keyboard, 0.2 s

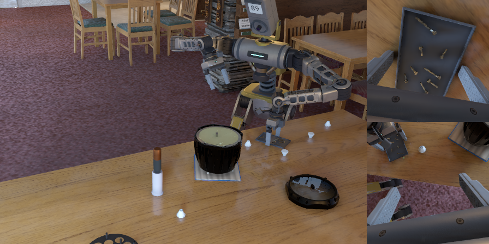R 191 720 1911, 36 86 -35, -70 0 -72, 100. L 465 977 1851, 0 100 0, 56 0 83, 110. Base. Camera 991, 1 44 90, 100 -2 0

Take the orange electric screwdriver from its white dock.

L> r9
